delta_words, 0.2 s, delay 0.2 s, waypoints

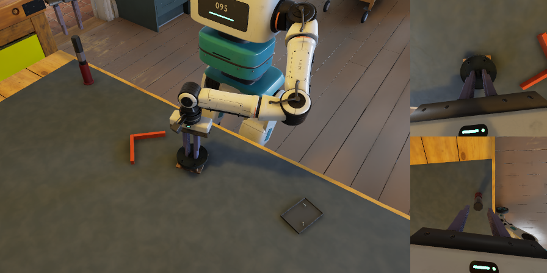R -529 666 1241, 0 100 0, 73 0 68, 55. L -46 885 770, 0 100 -1, -94 0 33, 21. Base. Camera 930, 0 72 69, 100 0 0

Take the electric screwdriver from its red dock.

R left 1 down 20 tipaway 0 close 5 L right 13 up 33 near 5 tipaway 0 open 1 B500500500
